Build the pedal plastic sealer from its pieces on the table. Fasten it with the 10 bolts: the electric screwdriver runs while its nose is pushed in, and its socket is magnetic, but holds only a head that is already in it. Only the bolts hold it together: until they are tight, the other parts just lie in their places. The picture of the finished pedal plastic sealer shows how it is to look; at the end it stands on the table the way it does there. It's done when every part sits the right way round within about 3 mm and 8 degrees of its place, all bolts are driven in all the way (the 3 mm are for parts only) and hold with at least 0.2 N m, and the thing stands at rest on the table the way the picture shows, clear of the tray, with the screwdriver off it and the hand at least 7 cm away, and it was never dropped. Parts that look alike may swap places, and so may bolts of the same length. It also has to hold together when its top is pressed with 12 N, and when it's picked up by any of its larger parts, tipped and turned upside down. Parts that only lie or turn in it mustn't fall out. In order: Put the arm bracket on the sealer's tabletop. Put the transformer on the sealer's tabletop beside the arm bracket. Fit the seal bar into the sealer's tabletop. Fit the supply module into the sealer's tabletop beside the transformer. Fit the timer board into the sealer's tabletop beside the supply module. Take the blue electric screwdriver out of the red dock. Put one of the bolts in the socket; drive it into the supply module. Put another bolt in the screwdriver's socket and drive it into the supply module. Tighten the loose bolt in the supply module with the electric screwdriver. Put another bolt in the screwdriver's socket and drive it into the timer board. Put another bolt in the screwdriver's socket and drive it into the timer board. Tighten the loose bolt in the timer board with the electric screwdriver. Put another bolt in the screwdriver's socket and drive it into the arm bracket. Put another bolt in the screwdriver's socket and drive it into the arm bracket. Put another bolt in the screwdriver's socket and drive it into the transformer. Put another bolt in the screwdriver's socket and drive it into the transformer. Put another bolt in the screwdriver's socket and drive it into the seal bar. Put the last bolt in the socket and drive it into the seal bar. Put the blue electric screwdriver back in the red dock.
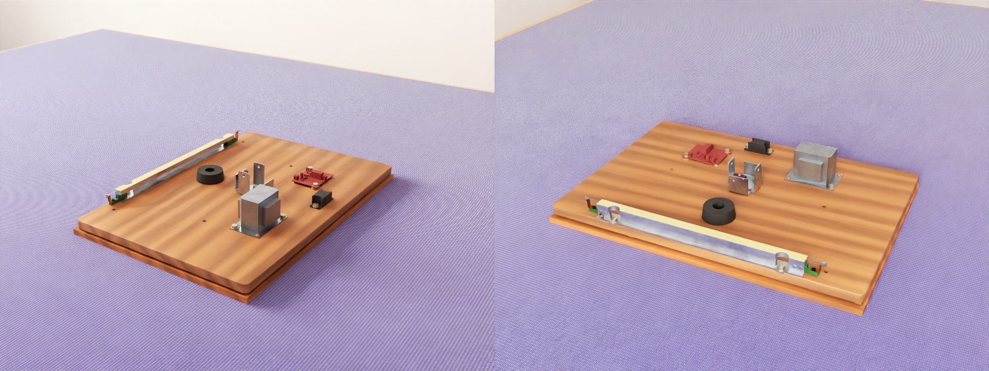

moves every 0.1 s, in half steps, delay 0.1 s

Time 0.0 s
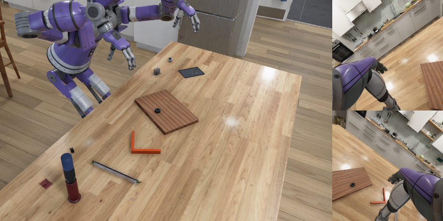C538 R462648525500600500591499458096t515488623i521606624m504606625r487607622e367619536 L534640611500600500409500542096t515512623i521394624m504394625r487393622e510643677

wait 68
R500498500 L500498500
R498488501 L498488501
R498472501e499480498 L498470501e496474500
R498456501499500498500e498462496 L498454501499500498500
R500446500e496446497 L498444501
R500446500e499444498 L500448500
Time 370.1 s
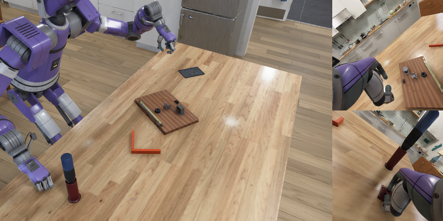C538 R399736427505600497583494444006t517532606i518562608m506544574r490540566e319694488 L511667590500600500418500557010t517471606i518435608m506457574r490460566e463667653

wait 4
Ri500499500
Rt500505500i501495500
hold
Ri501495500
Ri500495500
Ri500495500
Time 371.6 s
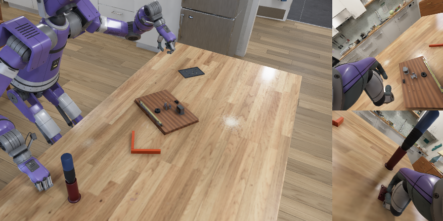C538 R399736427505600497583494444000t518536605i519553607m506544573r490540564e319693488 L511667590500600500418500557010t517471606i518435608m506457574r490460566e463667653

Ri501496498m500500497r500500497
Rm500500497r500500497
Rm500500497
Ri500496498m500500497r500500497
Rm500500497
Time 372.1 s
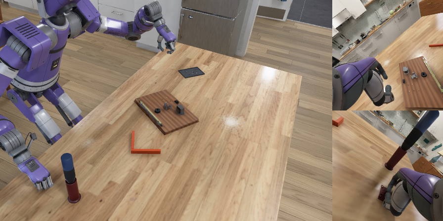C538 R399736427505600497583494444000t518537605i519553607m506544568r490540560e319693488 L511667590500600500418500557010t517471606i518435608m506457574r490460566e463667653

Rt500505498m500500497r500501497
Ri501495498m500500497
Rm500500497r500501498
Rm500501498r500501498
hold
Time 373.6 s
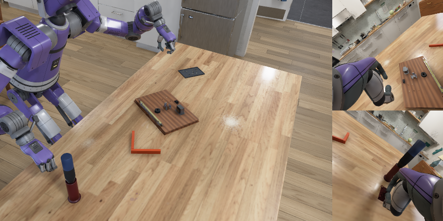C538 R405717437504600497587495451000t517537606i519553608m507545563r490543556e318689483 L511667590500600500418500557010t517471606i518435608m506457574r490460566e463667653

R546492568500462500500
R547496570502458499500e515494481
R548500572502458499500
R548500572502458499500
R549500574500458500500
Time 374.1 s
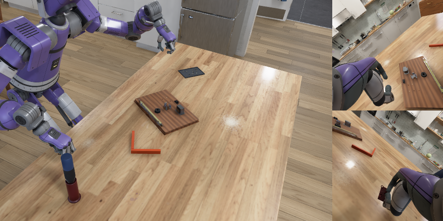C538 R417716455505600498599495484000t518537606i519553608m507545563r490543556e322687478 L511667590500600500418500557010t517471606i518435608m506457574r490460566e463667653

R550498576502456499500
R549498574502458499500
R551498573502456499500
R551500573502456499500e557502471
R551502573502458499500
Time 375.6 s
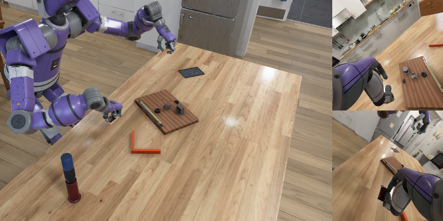C538 R456716513503600504554495584000t518537606i519553608m507545563r490543556e377694472 L511667590500600500418500557010t517471606i518435608m506457574r490460566e463667653

R546502573500460500500
R544506572500462500500
R540518560502470499500
R534532548502478499500
R525548536
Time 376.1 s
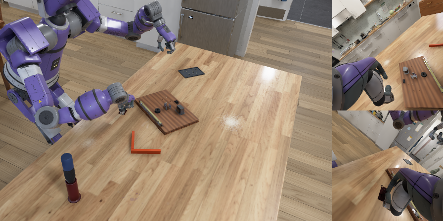C538 R467720530501600505526495596000t518537606i519553608m507545563r490543556e396694482 L511667590500600500418500557010t517471606i518435608m506457574r490460566e463667653

R520556526499496498500
R512556519
R508546512
R503536505
R500528500
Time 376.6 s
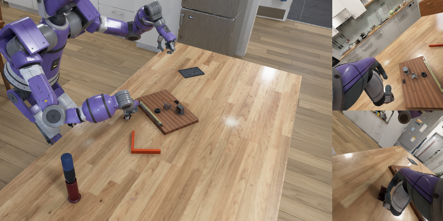C538 R470733534502600505524495597000t518537606i519553608m507545563r490543556e398697488 L511667590500600500418500557010t517471606i518435608m506457574r490460566e463667653

R499522498
R500516500
R500510500
R500506500
hold
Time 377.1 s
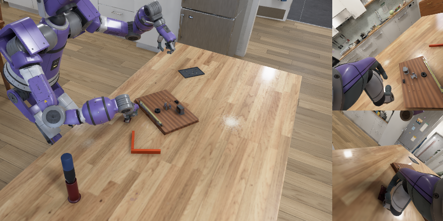C538 R470736534502600505524495597000t518537606i519553608m507545563r490543556e397698488 L511667590500600500418500557010t517471606i518435608m506457574r490460566e463667653

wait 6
Rt501503499i501496498
Rt500501500i500499500
Rt500499500i500501500
Rt500498500i500502500
Rt500498500i500502500
Rt500497500i499503500
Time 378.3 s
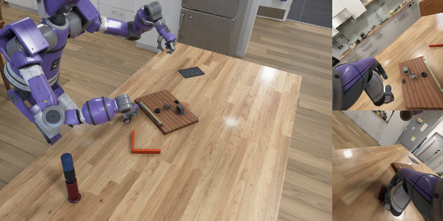C538 R470737534502600505524495597000t518535606i519555608m507545563r490543556e397698488 L511667590500600500418500557010t517471606i518435608m506457574r490460566e463667653

Rt500495500i499508500m500499502r500499502
Ri498509500m500499506r500499505
Rt500497501i499508500m500498507r500498508
Rt500498501i500502500m500499507r500498506
Rt500501501i500499500m500500506r500499506
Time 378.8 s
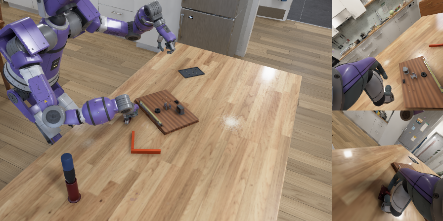C538 R470737534502600505524495597008t518530606i518564607m507543570r490540563e397698488 L511667590500600500418500557010t517471606i518435608m506457574r490460566e463667653

Rt500502500i500497500r500500503
Rt500504499i500496499m500501499r500501499
Rt501505498i501495498m500500497r500500497
Rm500500497r500500497
Rt500498501i500502501m500500502r500500502
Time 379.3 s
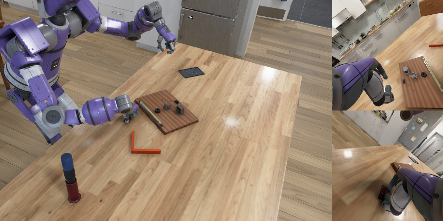C538 R470737534502600505524495597001t518535604i519559606m507543571r490540563e397698488 L511667590500600500418500557010t517471606i518435608m506457574r490460566e463667653

Rm500500502r500500503
Rm500500502
Rm500500502
R500496500
R502490499
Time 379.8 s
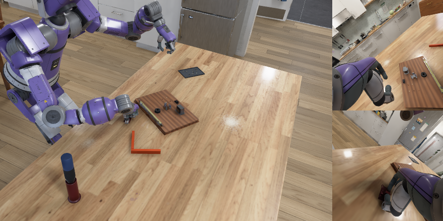C538 R470736534502600505524495597005t518532606i518562608m507543574r490540566e397698488 L511667590500600500418500557010t517471606i518435608m506457574r490460566e463667653

R502480499
R503470501
R501458502
R500452500
R499458498
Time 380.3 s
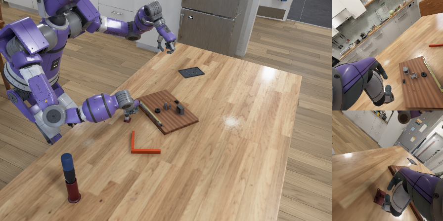C538 R470728534502600505525495597005t518532606i518562608m507543574r490540566e398696487 L511667590500600500418500557010t517471606i518435608m506457574r490460566e463667653

R499472498
R500486500
hold
hold
hold
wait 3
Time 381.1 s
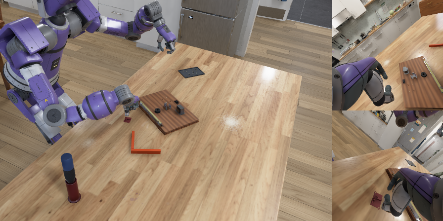C538 R470724534502600505524495597005t518532606i518562608m507543574r490540566e399695486 L511667590500600500418500557010t517471606i518435608m506457574r490460566e463667653

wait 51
R498494501
R498486501
R498474496500502500500
R498462492500506500500 Lt500499500i500501500
R496448479500512500500 L497504495500502500500i500502499
R493436468499520503500 L492510488500506500500t501496499i501504498m500500499r500499498
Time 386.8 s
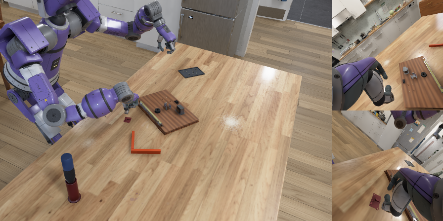C538 R470718533502600505527495596005t518532606i518562608m507543574r490540566e399693484 L511667590500600500418500557010t517471607i518436608m506457574r490460566e463667653

R487430453499528503500 L483524475500514500500t501495498i501505498m500500497r500500497
R482426439498536501500 L472538463500522500500r500500497
R480426430496540502500 L460552448500530500500t500497499i500503499m500500497r500500497
R481424429497542504500e476478463 L453560439500534500500t499502501i499498501m500500502r500500503
R482424430497542504500 L452564432500538500500
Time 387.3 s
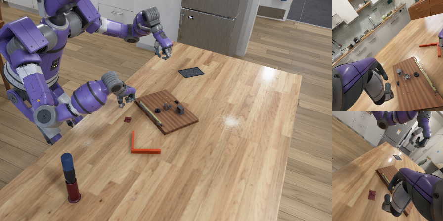C538 R466699519502600502554497584005t518532606i518562608m507543574r490540566e394687474 L504676581500600500429500571001t518465605i518441606m507457570r490460562e461674651

R482424430497544504500 L453566430500540500500
R483426428496544502500 L454566432498538501500t500501501m500500502
R482428426498546501500 L451566431498538501500
R479438423499546503500 L450564433498538501500
R478446417498548501500 L450566433497538499500
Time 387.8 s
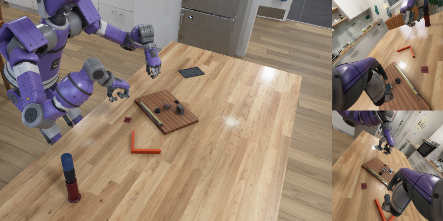C538 R461680500501600501583499556005t518532606i518562608m507543574r490540566e389679464 L491693563500600500458500591006t517468606i518438607m507457574r490460566e458684644

R476456409498554501500 L449568432497540499500
R473466404498558501500e447464462 L449568432496540500500
R472472402500558500500e440458461 L452568432496538500500
R473474404500558500500 L450568433496538500500
R475476412500556500500 L452564437496536500500
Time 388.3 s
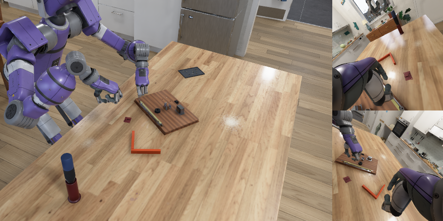C538 R454670476500600500599500511005t518532606i518562608m507543574r490540566e376670455 L478710546500600497491503600006t517468607i518438607m507457574r490460566e455692634

R480480421498550501500 L457558443496532500500
R484486438498538501500 L468544456497524499500
R490490458500526500500 L480530470497516499500
R494496476500514500500 L490516485497510499500
L495508496
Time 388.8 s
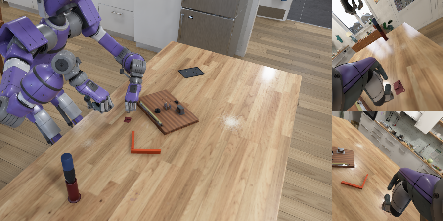C538 R449666460500600500597500476005t518532606i518562608m507543574r490540566e371666453 L470722534499600495514505599006t517468607i518438607m507457574r490460566e453696626

L499502498500500500500
L500500500
hold
hold
hold
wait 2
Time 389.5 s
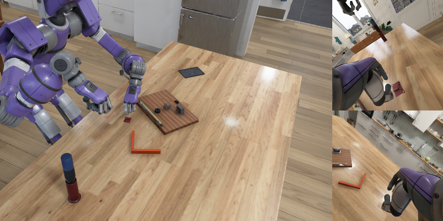C538 R449666459500600500597500475005t518532606i518562608m507543574r490540566e370666453 L469723534499600495515505599006t517468607i518438607m507457574r490460566e453697626

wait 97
L500502500
L500510500
L500520500
L499532498
L499542498
L499544498
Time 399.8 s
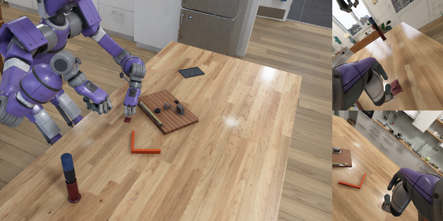C538 R449666459500600500597500475005t518532606i518562608m507543574r490540566e370666453 L469729534499600495515505599006t517468607i518438607m507457574r490460566e451698627

L500540500
L500532500
L500522500
L499512498
L500506500
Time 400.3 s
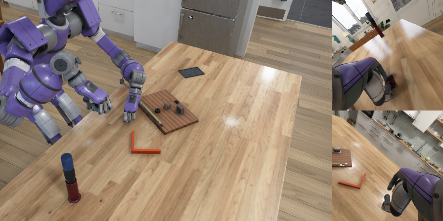C538 R449666459500600500597500475005t518532606i518562608m507543574r490540566e370666453 L469736533499600495515505599006t517468607i518438607m507457574r490460566e449700627

hold
hold
hold
hold
hold
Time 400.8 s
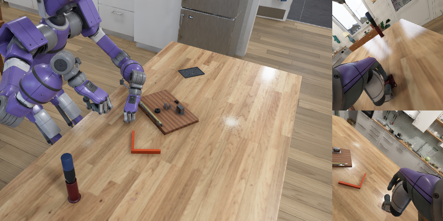C538 R449666459500600500597500475005t518532606i518562608m507543574r490540566e370666453 L469736534499600495515505599006t517468607i518438607m507457574r490460566e449700627

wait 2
Lt500497500i500502500
Lt500495500i500504501
Li501505500
Li501505500
Li501505500
Lt500499500i500505500
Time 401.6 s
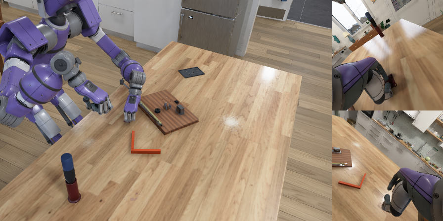C538 R449666459500600500597500475005t518532606i518562608m507543574r490540566e370666453 L469736534499600495515505599000t517463607i519444608m507457574r490460566e449700627

Lt500498500i499500500
Lt500501499i500501499
Lt501498497i501503497m500500498r500500498
Lt501497497i501506497m500500497r500500497
Lm500500497
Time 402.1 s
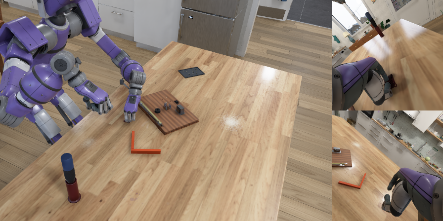C538 R449666459500600500597500475005t518532606i518562608m507543574r490540566e370666453 L469736534499600495515505599000t518463605i519446607m507457573r490460565e449700627

Lt500496498m500500497r500500497
Lt500495498m500500497r500500497
Lm500500497
Lm500500497r500500497
Li501505498m500500497
